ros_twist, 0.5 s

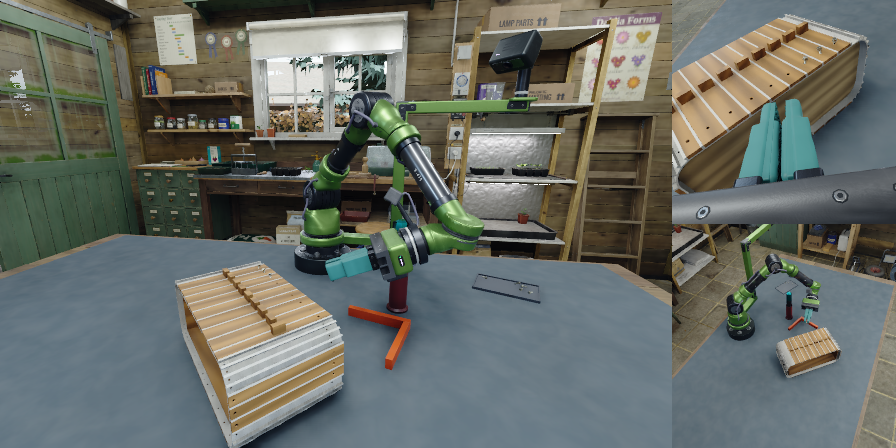R 383 109 154, 17 -93 -32, -98 -18 0, 6. Camera 864 198 366, -95 -17 -26, -18 98 0

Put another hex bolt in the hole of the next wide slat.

twist: {linear: {x: 0.023, y: -0.164, z: 0.002}, angular: {x: -0.56, y: -0.07, z: -0.17}}
gripper: {position: 0.000}
